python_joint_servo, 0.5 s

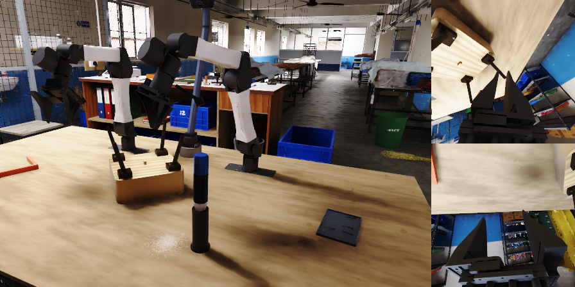R joints -4 -1 88 61 77 -20, 411 -300 974, 53 19 -82, -33 94 1, 74. L joints 28 15 61 73 86 -66, 445 125 1011, 40 -30 -87, 90 -3 43, 16. Camera 1135 604 1220, -88 -37 -30, -39 92 2
right.servo_j([-0.070, -0.022, 1.541, 1.063, 1.338, -0.342])
right.gripper.move(0.074)
left.servo_j([0.494, 0.268, 1.073, 1.280, 1.502, -1.153])
left.gripper.move(0.016)

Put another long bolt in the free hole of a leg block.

left.servo_j([0.343, 0.300, 1.068, 1.268, 1.542, -0.947])
